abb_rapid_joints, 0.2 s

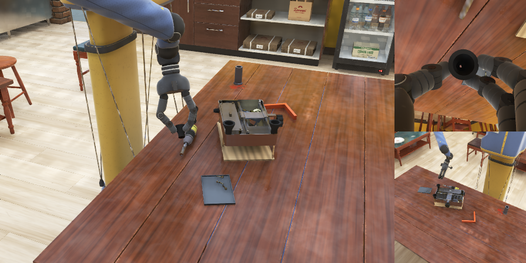R joints 45 80 -88 131 -59 -56 99, 427 -516 147, 28 -29 -92, 84 54 8, 25, tips 0 -23 176, 15 32 178, -15 17 178. Torso joints 922. Base. Camera 874 -1565 757, -30 82 -48, 94 35 1
MoveAbsJ [44.8,80.0,-87.9,131.0,-58.6,-56.4,99.2], vmax, fine, tool0;
g_MoveTo 25.2;
Set_thumb [0.0,-23.5,176.2];
Set_index [15.2,31.8,177.9];
Set_middle [-15.2,16.7,177.5];
Set_torso [921.7];
Set_base [0.0,0.0,0.0];

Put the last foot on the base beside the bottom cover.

MoveAbsJ [47.0,81.1,-85.1,133.3,-61.4,-44.6,103.2], vmax, fine, tool0;
g_MoveTo 10.3;
Set_thumb [0.0,-15.6,172.8];
Set_index [15.2,22.7,175.9];
Set_middle [-15.2,11.2,175.6];
Set_base [-0.1,-0.2,0.0];
